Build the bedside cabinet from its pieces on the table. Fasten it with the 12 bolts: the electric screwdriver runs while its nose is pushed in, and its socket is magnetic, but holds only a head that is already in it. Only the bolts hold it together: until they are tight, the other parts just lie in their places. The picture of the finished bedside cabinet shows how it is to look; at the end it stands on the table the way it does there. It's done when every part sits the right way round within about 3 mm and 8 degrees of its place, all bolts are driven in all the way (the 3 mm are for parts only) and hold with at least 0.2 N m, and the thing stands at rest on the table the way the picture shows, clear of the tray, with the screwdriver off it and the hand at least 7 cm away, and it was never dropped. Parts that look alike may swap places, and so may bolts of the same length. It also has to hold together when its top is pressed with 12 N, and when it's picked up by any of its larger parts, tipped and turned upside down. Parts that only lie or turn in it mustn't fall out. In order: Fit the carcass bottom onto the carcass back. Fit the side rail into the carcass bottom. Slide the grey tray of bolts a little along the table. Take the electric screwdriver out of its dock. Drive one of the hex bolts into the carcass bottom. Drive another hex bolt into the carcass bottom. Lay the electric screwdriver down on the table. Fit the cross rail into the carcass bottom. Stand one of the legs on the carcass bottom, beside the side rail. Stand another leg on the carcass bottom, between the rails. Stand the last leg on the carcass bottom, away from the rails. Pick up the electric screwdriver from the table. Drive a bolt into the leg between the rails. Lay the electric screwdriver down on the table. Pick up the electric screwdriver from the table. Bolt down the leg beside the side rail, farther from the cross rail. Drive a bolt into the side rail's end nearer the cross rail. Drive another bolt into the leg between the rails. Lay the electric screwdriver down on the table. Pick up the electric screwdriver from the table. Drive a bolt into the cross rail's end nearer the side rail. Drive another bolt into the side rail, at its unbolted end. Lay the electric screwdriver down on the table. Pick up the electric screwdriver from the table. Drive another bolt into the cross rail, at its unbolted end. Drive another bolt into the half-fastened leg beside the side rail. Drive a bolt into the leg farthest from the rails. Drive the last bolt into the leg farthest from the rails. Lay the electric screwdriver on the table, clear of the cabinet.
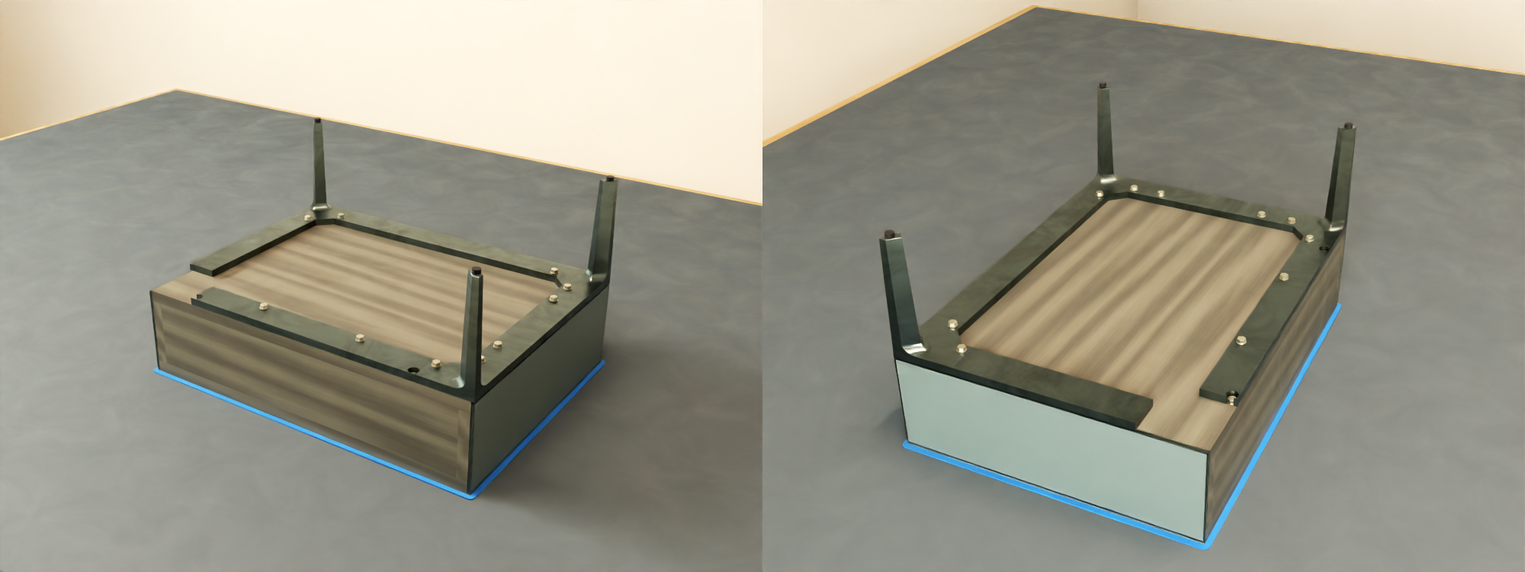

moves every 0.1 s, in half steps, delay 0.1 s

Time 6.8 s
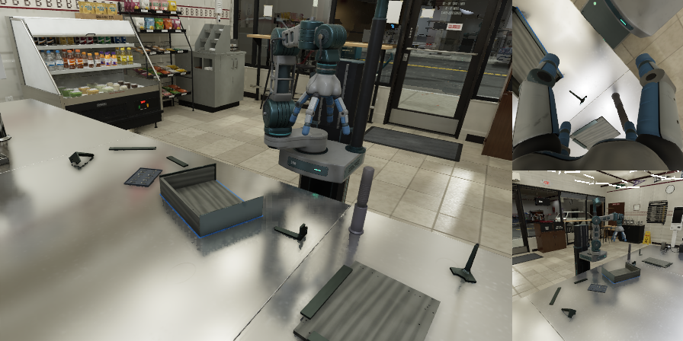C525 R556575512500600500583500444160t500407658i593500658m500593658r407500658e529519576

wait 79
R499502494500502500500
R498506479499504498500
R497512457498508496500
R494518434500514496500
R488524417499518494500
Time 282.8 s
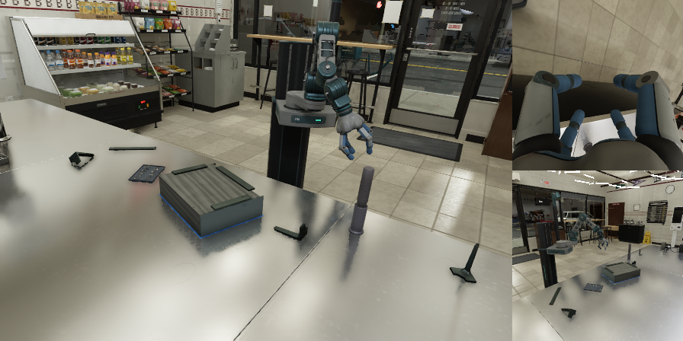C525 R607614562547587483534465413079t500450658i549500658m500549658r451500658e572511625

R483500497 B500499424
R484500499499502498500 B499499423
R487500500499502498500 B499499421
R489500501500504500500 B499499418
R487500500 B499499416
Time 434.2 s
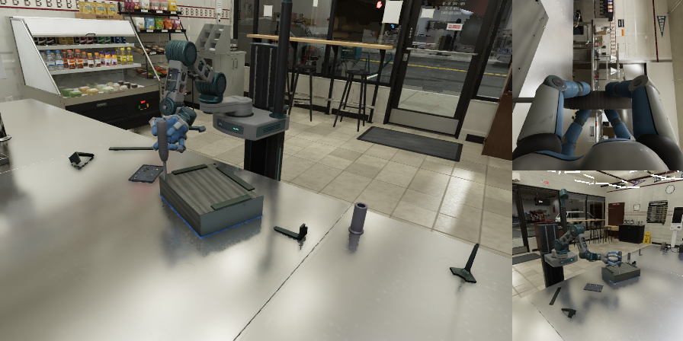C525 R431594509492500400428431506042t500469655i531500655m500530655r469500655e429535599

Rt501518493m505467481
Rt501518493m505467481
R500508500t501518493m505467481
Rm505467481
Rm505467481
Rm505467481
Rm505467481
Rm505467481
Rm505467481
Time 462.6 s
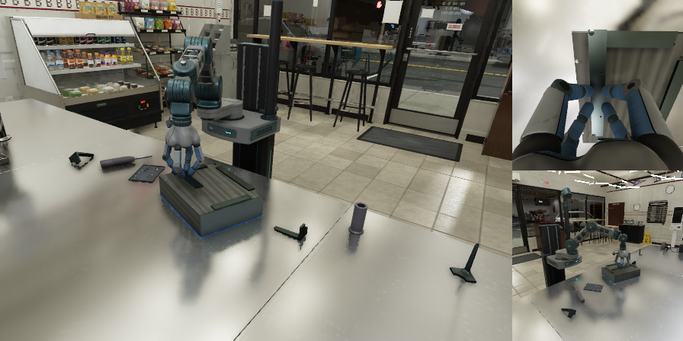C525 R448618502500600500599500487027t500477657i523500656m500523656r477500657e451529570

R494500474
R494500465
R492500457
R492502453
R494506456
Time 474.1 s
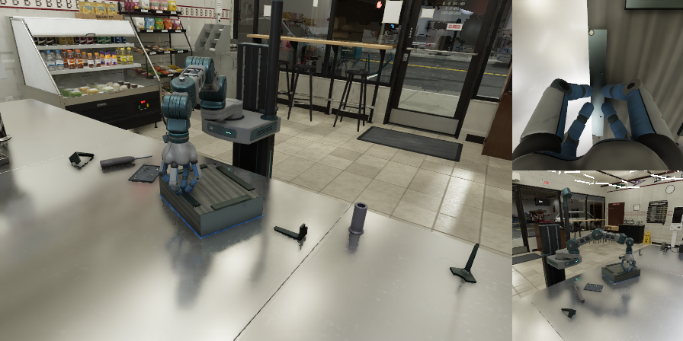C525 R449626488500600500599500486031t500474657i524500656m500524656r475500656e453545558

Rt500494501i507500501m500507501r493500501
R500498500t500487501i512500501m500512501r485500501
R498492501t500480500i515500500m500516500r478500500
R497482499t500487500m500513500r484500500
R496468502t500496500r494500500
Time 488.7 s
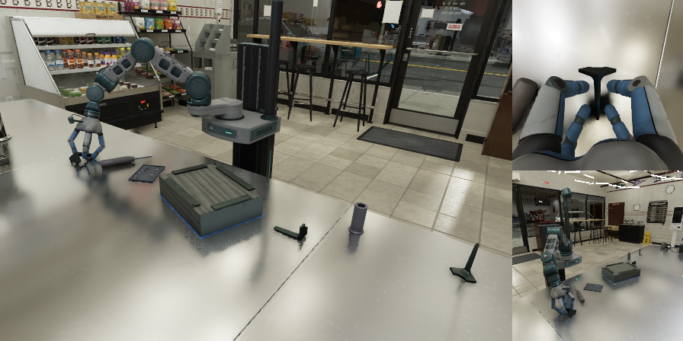C525 R322644589485593466462526589045t500468658i535500659m500532658r468500658e384537625

Ri485500499m500488499
Rt500504499i494500498m500494498r506500498
Rt500508497i488500495m500488495r512500495
Rt500512494i482500491m500482491r518500491
Rt500514493i480500490m500480490r519500490
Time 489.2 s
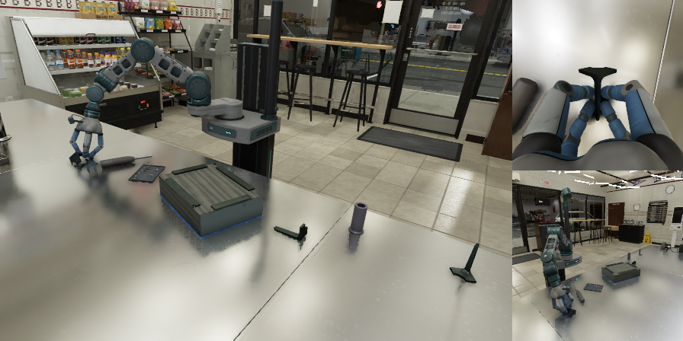C525 R322644589485593466462526589018t500481657i519500656m500518656r482500656e384537625

Rt500512494m500483491
hold
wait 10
R500496500
R502494499502496499500
R499490498508486498500
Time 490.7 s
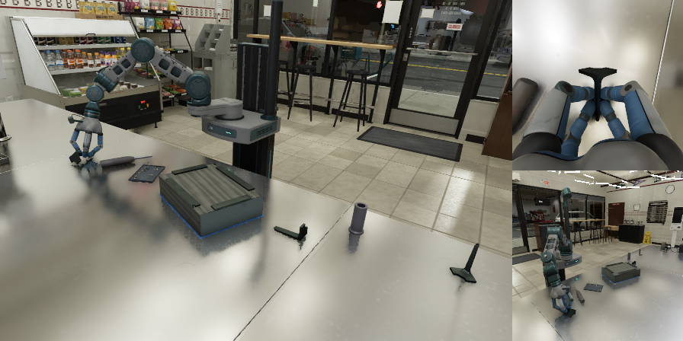C525 R323643588486593466461526588015t500482656i518500656m500516655r484500655e384536625

R496486497514476497500
R498482496521464496500
R500482496525456496500
R500484496525454496500
R500484496526454498500
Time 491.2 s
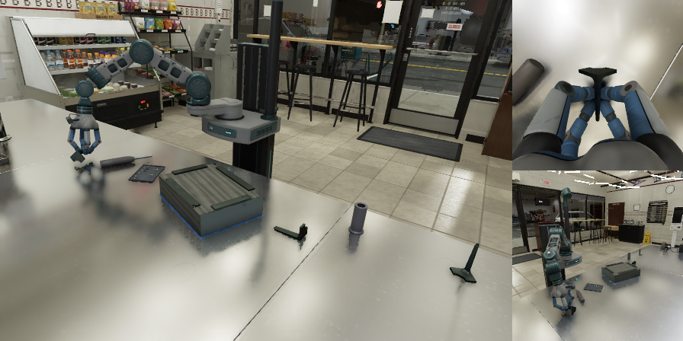C525 R322640588496598479437514577015t500482656i518500656m500516655r484500655e383538621

R500486496528454502500
R502488495529454504500
R502490495528454506500
R502490495527452509500
R504490494528452511500
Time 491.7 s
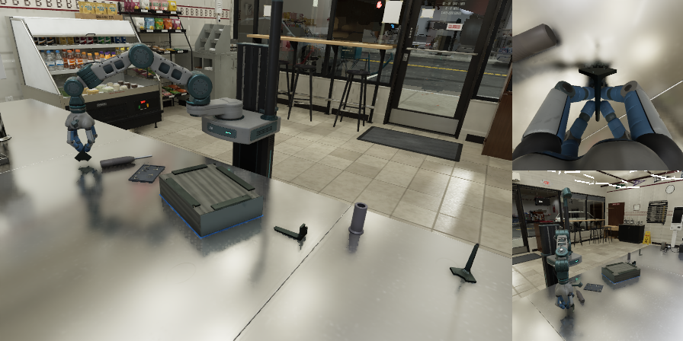C525 R322636588497600505409495541015t500482656i518500656m500516655r484500655e385541610

R504490496527454513500
R504490498524454517500
R504490498522452518500i483499491
R504492496522452518500i483499491
R505494497520454522500i483499491
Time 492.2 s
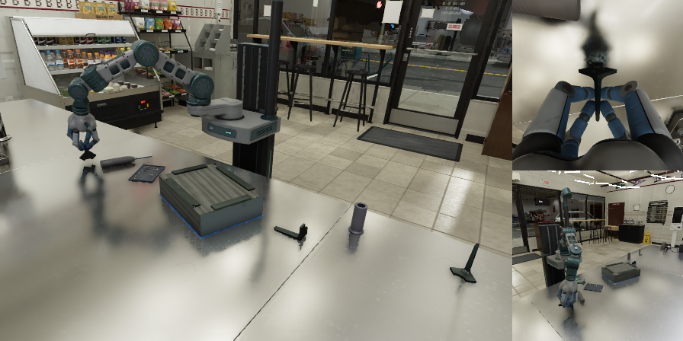C525 R323634587480596519402479500015t500482656i518500656m500516655r484500655e391538603

R504496500517454525500i483499491
R505496502514454524500i483499491
R505496502514452524500i483499491
R504496504512452525500i483499491r516499492
R504496504509454527500i483499491r516499492
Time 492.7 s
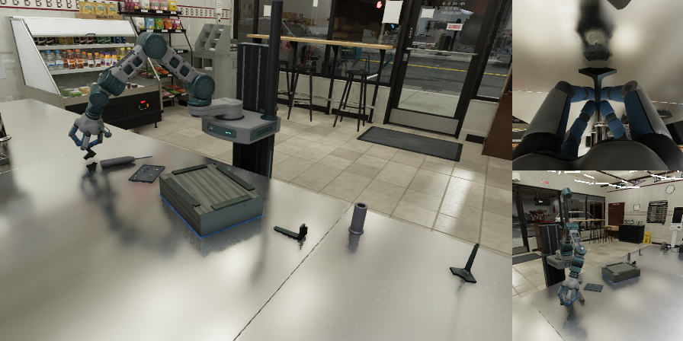C525 R323632587451586518418463456015t500482656i518500656m500516655r484500655e400530600

R504498504504454527500i483499491r516499492
R504500504502454526500i483499491
R503502505500454527500i483499491r516499491
R503502505498452528500i483499491r516499491
R503506505495452527500i483499491r516499491
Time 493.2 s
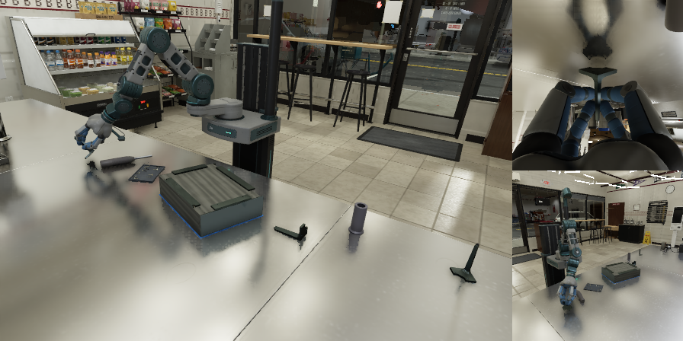C525 R323632588427568491461448424015t500483656i518500656m500516655r484500656e401524607

R501508506493452526500i483499491r516499491
R498510505490454525500i483499491r516499491
R498510505487454524500i483499491r516499491
R497510508488458521500i483499491m501483491r516499491
R498506510490468516500i483499491m501483491r516499491
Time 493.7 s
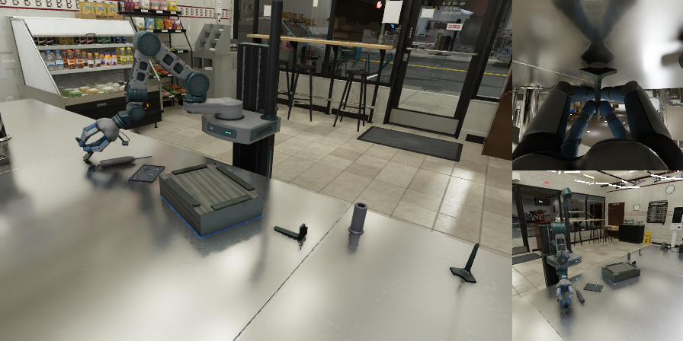C525 R323634588424551459503439421014t500483656i518500656m500516655r484500656e389529620

R500504504494480510500i483499491m501483491r516499491
R502502499496490504500i483499491m501483491r516499491
Rt500507497i489499495m500489495r511499495
R499502498t500502499i497500499m500497499r503500499
R499502498499498498500t500498500i502500500m500501500r498500500
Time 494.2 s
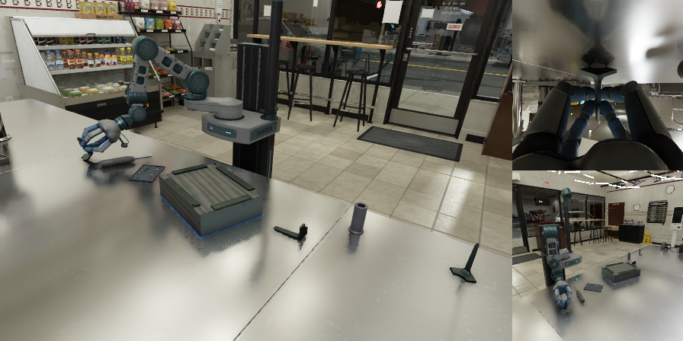C525 R324634589427544448516437424015t500482656i518500656m500517656r483500656e382535633

Rt500497500i503500500m500503500r497500500
hold
hold
Rt500492500i508500500m500509500r491500500
Rt500480501i521500501m500519501r478500501
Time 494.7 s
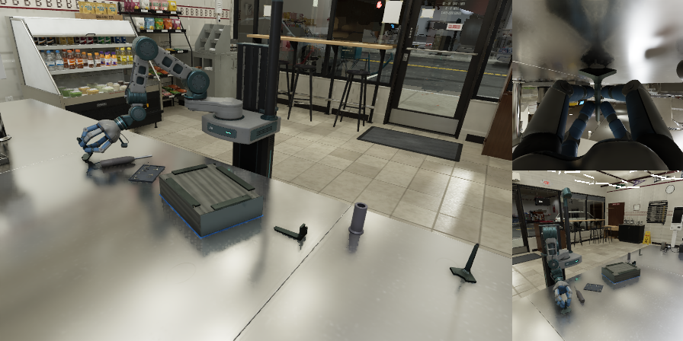C525 R324634588427544447516437424022t500479656i521500656m500520656r480500656e382536634

Rt500481501i518500501r482500501
Rt500489501i511500501m500512501
Rt500498500
hold
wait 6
R500498500501500497500
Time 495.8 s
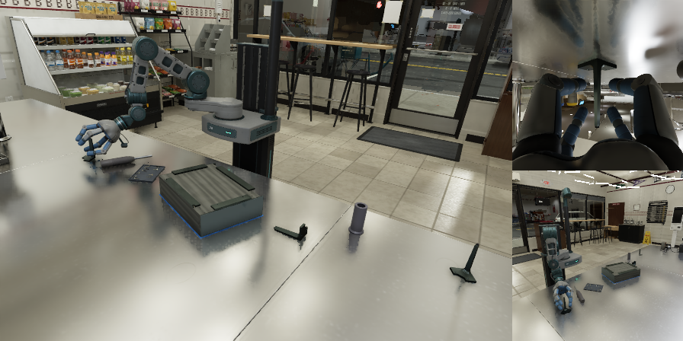C525 R324635588428544447516437424059t500460657i539500657m500539657r461500657e382536634

R500498500501502493500
R500496500503506483500t500494500i506500500m500507500r493500500
R501494502504508471500
R504492503505512460500t500490500i510500500m500511500r490500500
R502490504507516452500t500492500i509500500m500509500r492500500
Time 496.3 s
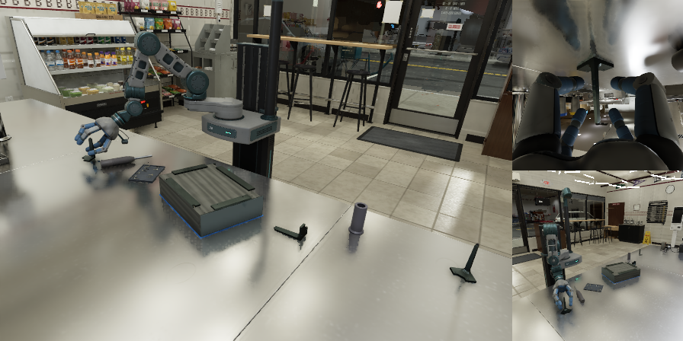C525 R324634589433556451503436423070t500455657i544500658m500544657r455500657e385530634

R503490501510518448500r494500500
R502490504513520449500
R502490504513522449500t500493500i508500500m500507500r492500500
R501490502515524450500i507500500
R502490499516526452500
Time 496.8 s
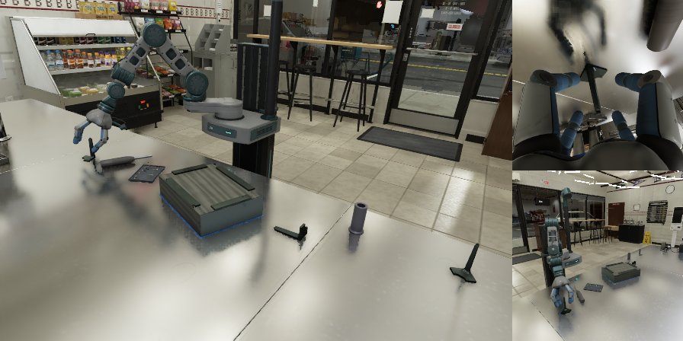C525 R325632590459585467461451422090t500445657i555500658m500554657r446500657e392521634

R502492499519526453500m500503500
R500494500521526456500t500493500i507500500m500508500r493500500
R500496500523528457500
R503496501524528459500
R503496501522524464500
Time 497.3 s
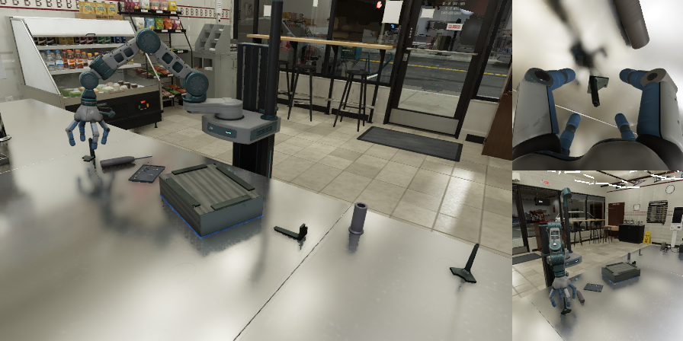C525 R327630591493599490428489431108t500436657i563500658m500563657r437500657e388527626

R500498500518520473500
R500500500513514480500r499500500
R500502500508506489500
R498502501503502496500
hold
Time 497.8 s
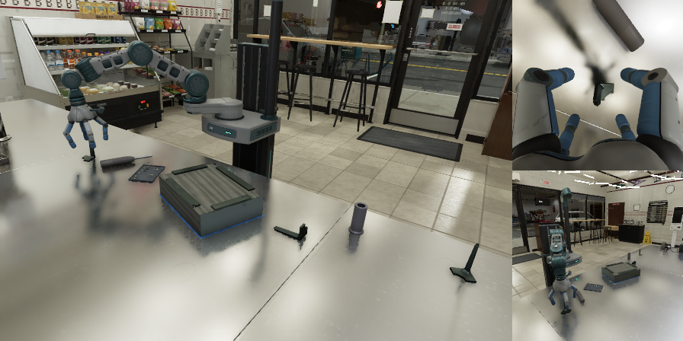C525 R328630592512599502420511442110t500436657i564500658m500564657r436500657e380540620

R500500500500500500500
hold
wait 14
R500504500500498500500t500512500i488500500m500487500r512500500
R501512502500496500500
R501524502500494500500t500512500i488500500m500488500r512500500
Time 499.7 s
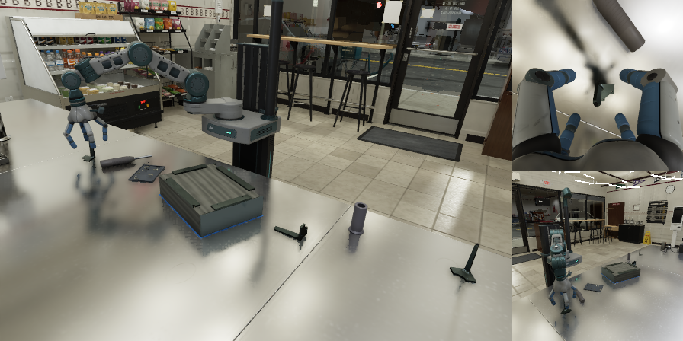C525 R328631592512599502421511440092t500445657i556500658m500556657r443500657e380540620

R502538504500494500500t500512500i488500500m500488500r512500500
R504544503t500512500i488500500m500488500r512500500
R502542504500498500500t500512500i488500500m500488500r512500500
R501532502t500512500i487500500m500488500r512500500
R501518502t500507500i492500500m500492500
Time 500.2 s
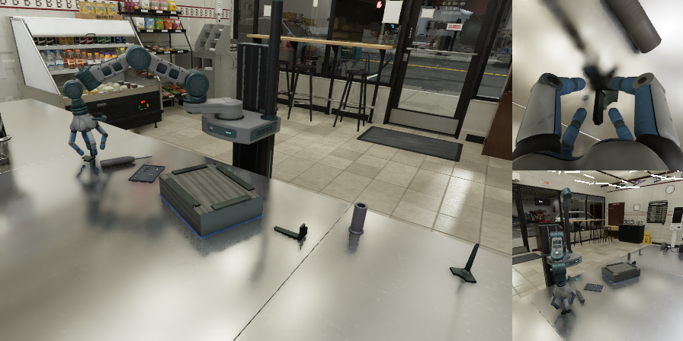C525 R328641593513599503423512438061t500460657i541500658m500541657r459500658e379544619

R500508500t500504499i493500498m500493498r507500498
Rt500509497i486500495m500486495r514500495
R500500500t500514495i479500492m500479492r521500492
Rt500510497i485500495m500486495r515500495
Rt500507498i489500496m500490497r511500497
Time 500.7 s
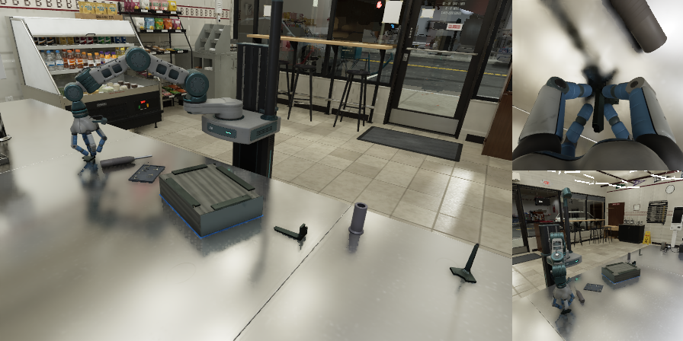C525 R328642593512599503423511438022t500477653i519500652m500519651r481500651e378545619

Rt500505499i493500498m500493498r507500498
Rt500506499i493500498m500493498r506500498
Rt500505499i494500498m500494498r505500498
Rt500505499i494500498m500493498r506500499
Rt500506498i493500497r506500498
Rm500492497r506500498
Rr506500497
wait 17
R500494500
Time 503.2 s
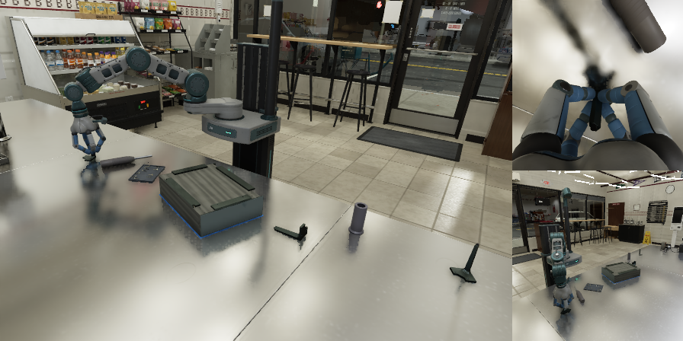C525 R328642593512599503423511438013t500482654i514500651m500514652r487500651e378545619

R500488500500502500500
R502478495501508502500
R503470487501514502500
R506466477501522502500
R511468472501530502500
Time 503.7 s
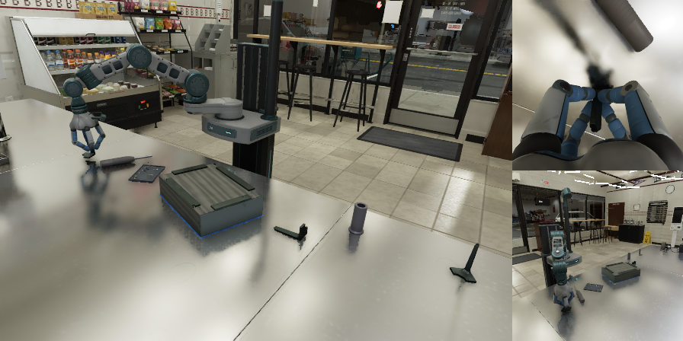C525 R329636590512599502416511446013t500482654i514500651m500514652r487500651e380542618

R514474464502540504500
R514480457502546504500
R515484454502548504500m500491495
R516488456502550504500
R516488456502550504500
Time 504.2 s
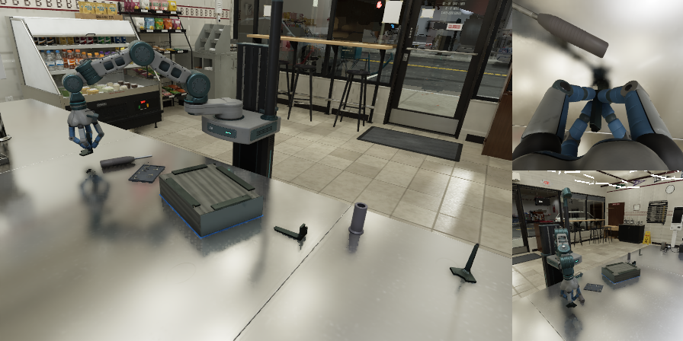C525 R332631580509600500402509480013t500482654i514500651m500514652r487500651e384539614

R514484455500550504500
R513484458500550504500
R514484460499548503500
R514486460499548503500
R515486459499550503500
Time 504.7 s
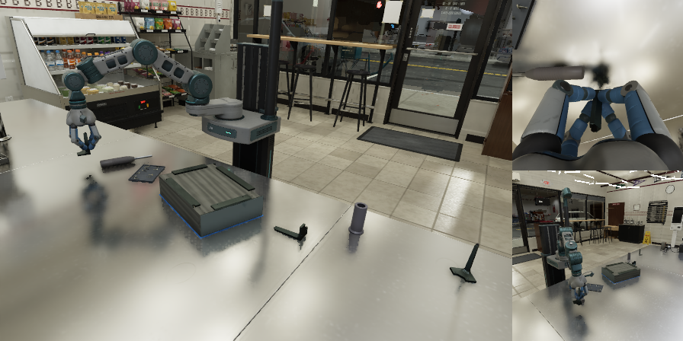C525 R335627569505600497404506526013t500482654i514500651m500514652r487500651e389537607

R518484460499550503500i493501497
R518484460499550503500i493501497r506501497
R518484460498550501500i493501497r506501497
R518484460498550501500i493501497r506501497
R519482462496550502500r506501497
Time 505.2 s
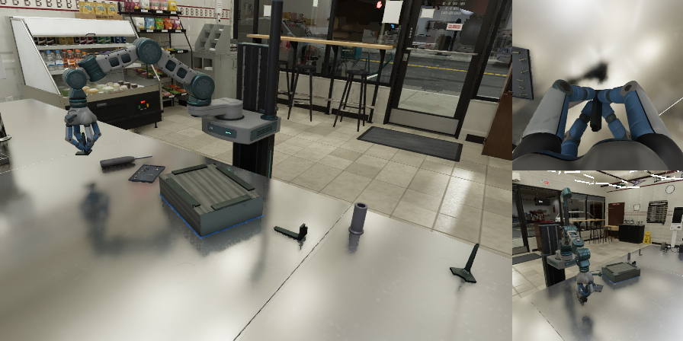C525 R340623557501600495429504570013t500482654i513500652m500514652r486500652e395535600

R522482462496550502500i493501496r506501497
R524482463496550502500i493501496r506501497
R525484461496548500500i493501496r506501497
R523484462496548500500i493501496r506501497
R522484464497550499500i493501496r506501497
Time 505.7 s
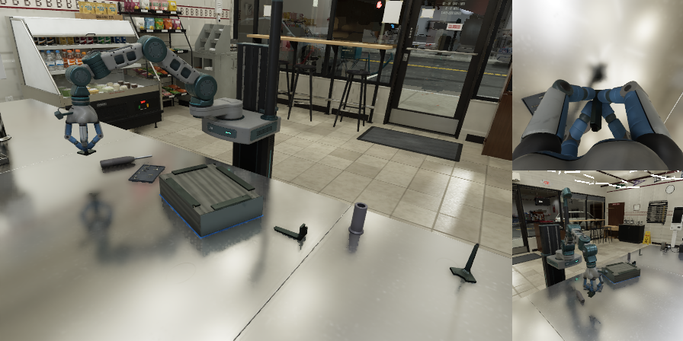C525 R346619547497600492463507593013t500482654i513500652m500514652r486500652e400533596

R522486467497548499500i493501496r506501497
R522486467496546500500i493501496r506501497e517494489
R517488471496540500500t500505498i493501496r506501497
R514490479496532500500i493501496r506501497
R513492485497520499500i493501496r506501497
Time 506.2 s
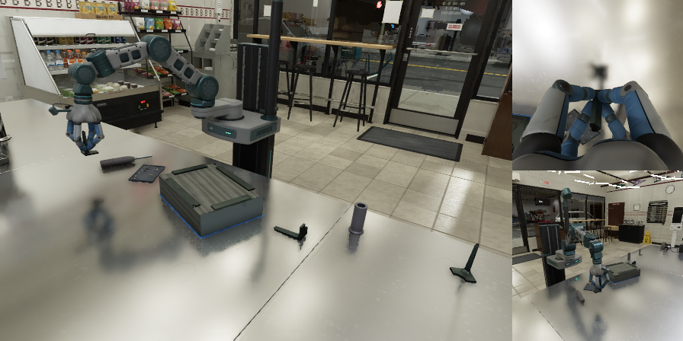C525 R350616539494599490504510599013t500482654i513500652m500514652r486500652e405531592

R509494491500512500500i493501496r506501497
R501498497500506500500i493501496r506501497
Ri493501496r506501497
Ri493501496r506501497
R500500500500500500500i493501496r506501497
Ri493501496r506501497
R501498502i493501496r506501497 B499500498
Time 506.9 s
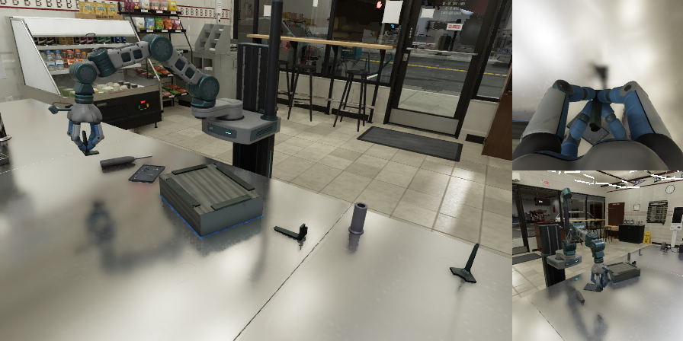C525 R352615537493599490513511599013t500482654i513500652m500514652r486500652e407531591

R495498507500502500500i493501496r506501497 B496500492
R484498517500504500500i493501496r506501497 B491500482
R469500531500506500500i493501496r506501497 B486500471
R461500542500508500500i493501496r506501497 B482501461
R461498546500510500500i493501496r506501497 B477501452
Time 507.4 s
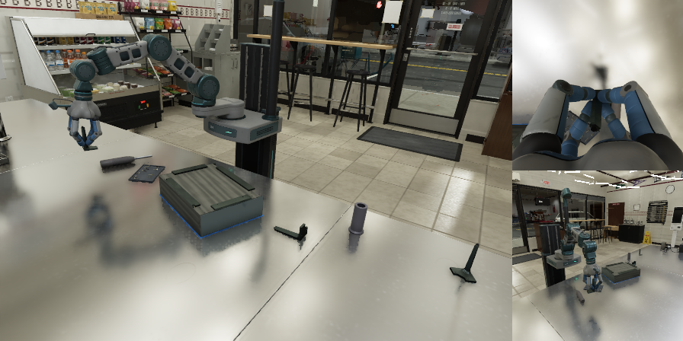C525 R343615553492599491522510597013t500482654i513500652m500514652r486500652e404531599

R465498546498510501500i493501496r506501497 B473502445
R471496541498508501500i493501496r506501497 B470502438
R474498542500506500500i493501496r506501497 B467502432
R479500535500506500500i493501496r506501497 B463503427
R485498532500506500500i493501496r506501497 B461503422
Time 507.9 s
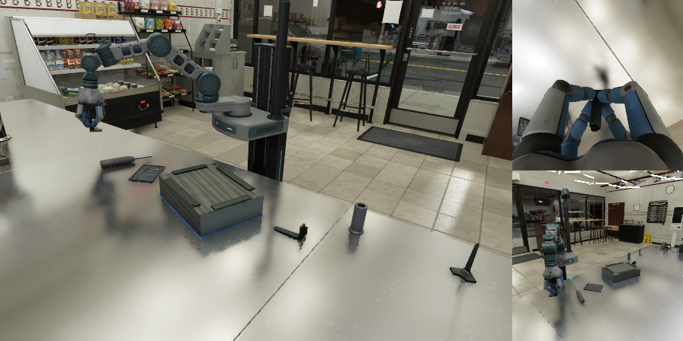C525 R325615611490599494549510587013t500482654i513500652m500514652r486500652e398531635

R489498532i493501496r506501497 B460504421
R495500518500502500500i493501496r506501497 B459504420
R498498510i493501496r506501497 B459504420
R500498500i493501496r506501497 B460504422
R500500496i493501496r506501497 B460504425
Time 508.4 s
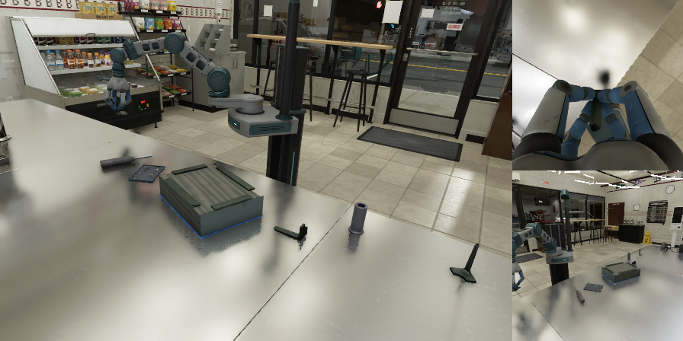C525 R329614684488599497575511565013t500482654i513500652m500514652r487500652e405532681

R501500488i493501496r506501497 B462503429
R503498479501498502500i493501496r506501497 B464503433
R497500472500496500500i493501496r506501497 B467503437
R498500474500496500500i493501496r506501497 B470502443
R496500469500494500500i493501496r506501497 B474502451
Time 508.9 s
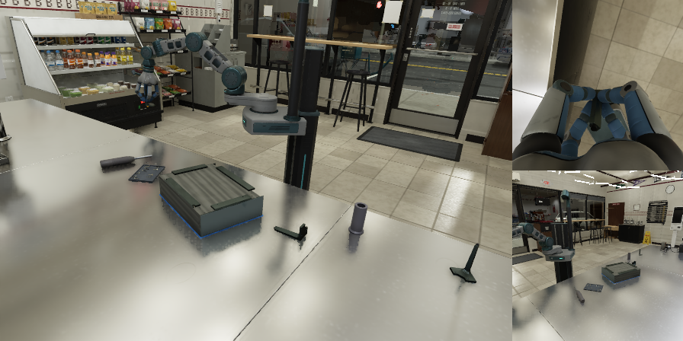C525 R351615735488599500589511544013t500482654i513500652m500514652r487500652e425532715

R494500456500494500500i493501496r506501497 B478502459
R491500455500494500500i493501496r506501497 B482502467
R489500452500492500500i493501496r506501497 B487501476
R489498450502492499500i493501496r506501497 B492501484
R488500448502492499500i493501496r506501497 B496501492
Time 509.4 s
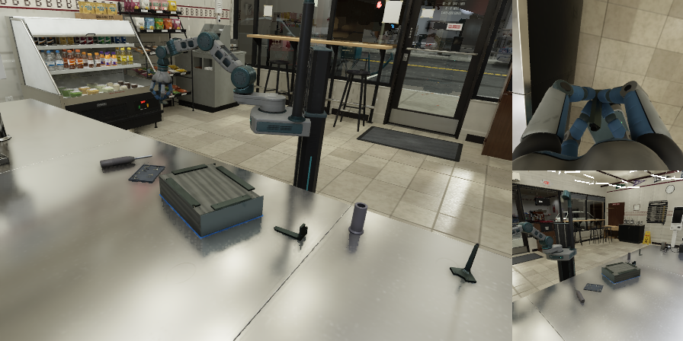C525 R365614747488599501592511538013t500482654i513500652m500514652r487500652e439531725

R489500452500492500500i493501496r506501497 B492501497
R493500463500494500500i493501496r506501497 B480501499
R501498479i493501496r506501497 B466501501
R500496482500498500500i493501496r506501497 B454501505
R496498479500496500500i493501496r506501497 B447500506
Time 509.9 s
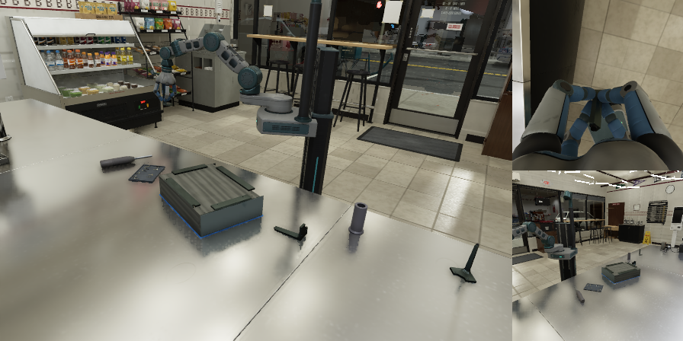C525 R377615740488599501591510541013t500482654i513500652m500514652r487500652e452531722

R499498485i493501496r506501497 B444500507
R501498493i493501496r506501497 B447500506
Ri493501496r506501497 B455500506
R497502504i493501496r506501497 B466500506
Ri493501496r506501497 B480500505
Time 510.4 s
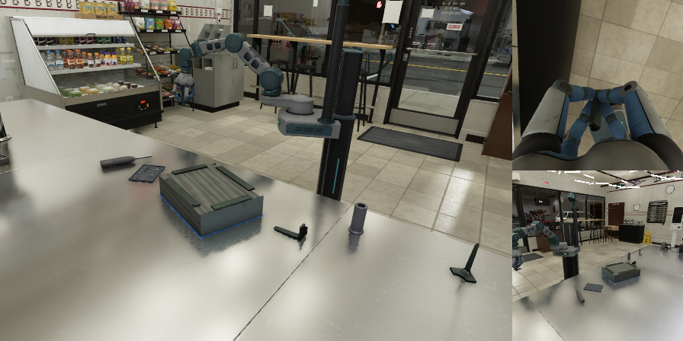C525 R402614736488599501590511543013t500482654i513500652m500514652r487500652e475531719

Ri493501496r506501497 B493500505
Ri493501496r506501497 B500500506
R499502498i493501496r506501497 B501500508
R501498493500498500500i493501496r506501497 B500500513
R498498483i492501496r506501497 B500500519
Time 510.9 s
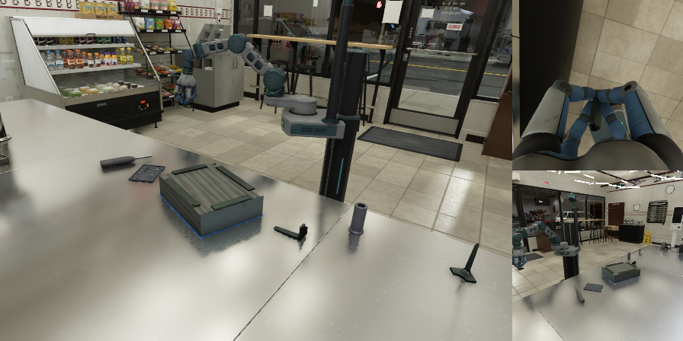C525 R403615731488599500589511545013t500482654i513500652m500514652r487500652e479531717

R495500471500496500500i492501496r506501497 B500500525
R497500466500494500500i492501496r506501497 B500500530
R499498467500494500500i492501496r506501497 B500500535
R500498469500496500500i492501495r506501497 B500500540
R498500470500496500500i492501495r506501497 B500500544
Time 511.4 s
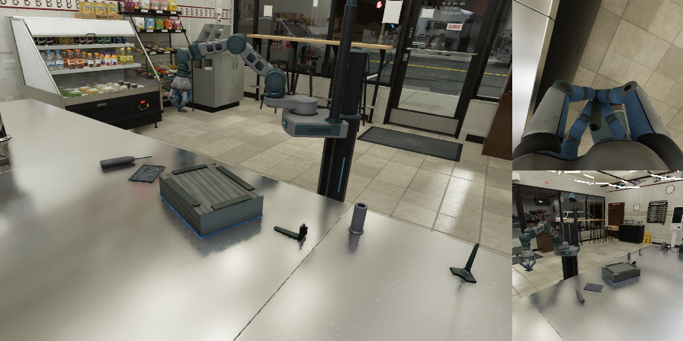C525 R401615703488599498580511559013t500482654i513500652m500514652r487500652e478531702

R499500471500496500500i492501495r506501497 B500500549
R502498472500496500500i493501496r506501497 B500500553
R505498473500496500500i493501496r506501497 B500500557
R505500475500496500500i493501496r506501497 B500500561
R506500477500496500500i493501496r506501497 B499500565
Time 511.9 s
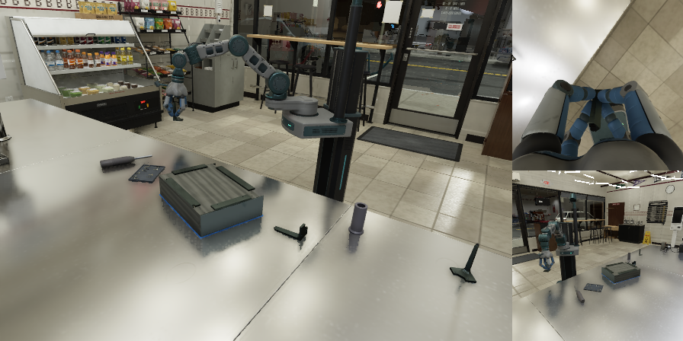C525 R405615658489599495564511576013t500482654i513500652m500514652r487500652e480531678

R507500479500496500500i492501496r506501497 B499500568
R508498480500496500500i492501496r506501497 B500500571
R508498480i492501496r506501497 B500500574
R509500482500498500500i492501496r506501497 B499500576
R509498487500496500500i492501496r506501497 B499500579
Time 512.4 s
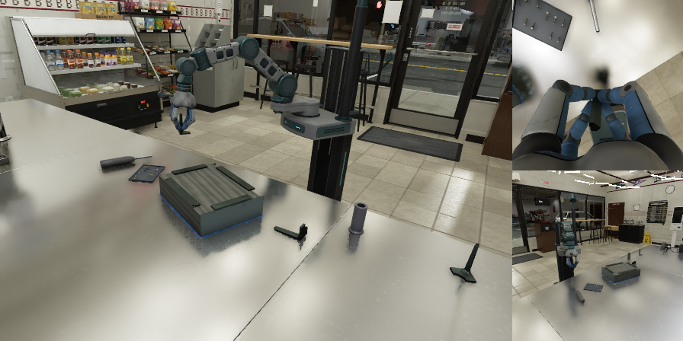C525 R430615601491599492536511593013t500482654i513500652m500514652r487500652e495531642

R508498489i492501496r506501497 B500500581
R508500489i492501495r505501497 B500500583
R509500491500498500500i492501495r505501497 B499500584
R506498495i492501496r506501497 B499500585
R505498497i493501496r506501497 B500500585
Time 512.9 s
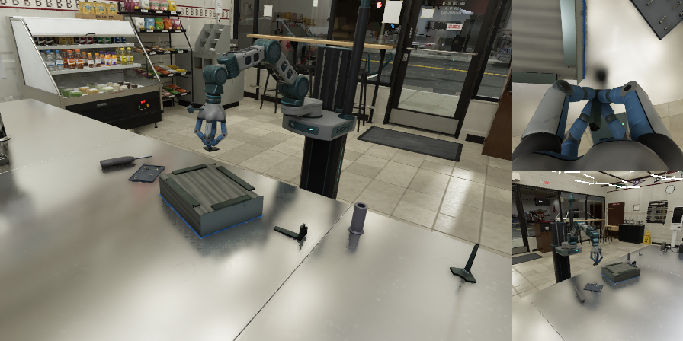C525 R466615559494599490506511599013t500482654i513500652m500514652r487500652e514531620

R504500498i493501496r506501497 B500500585
R504500498i492501496r505501497 B500500585
Ri492501496r505501497 B499500585
Ri492501496r505501497 B499500585
R498498501i492501495r505501497 B500500584
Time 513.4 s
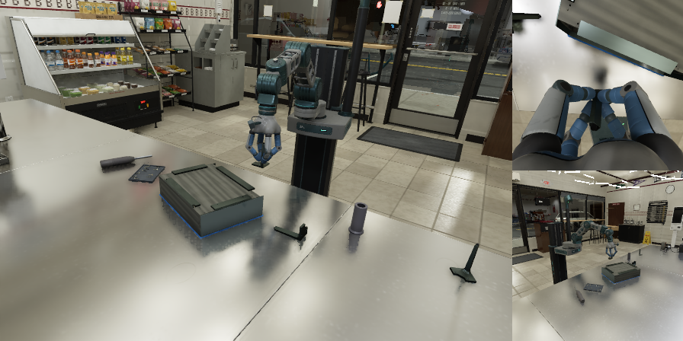C525 R525615525498599488471510595013t500482654i513500652m500514652r487500652e550531598

R496498502i492501495r505501497 B500500582
R490500503i492501495r505501497 B499500579
R488500504498502501500i492501496r505501497 B499500578
R487500502i492501496r505501497 B500500576
R489500501500502500500i492501496r505501497 B500500573
